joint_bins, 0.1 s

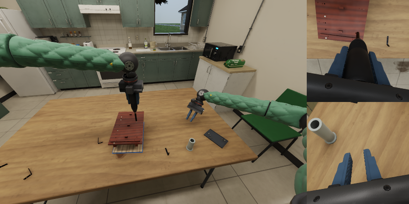R joints 68 66 -83 98 -61 82 -101, 674 -380 898, -37 53 -77, 81 59 2, 23. L joints 113 32 -105 118 -75 79 69, 632 13 1142, 0 0 -100, -23 -97 0, 36. Torso joints 717. Base. Camera 151 -18 1491, 79 -13 -60, -16 -99 0

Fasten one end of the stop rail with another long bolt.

129 136 126 135 113 124 128 53 131 136 123 134 128 126 149 0 128 128 128 128
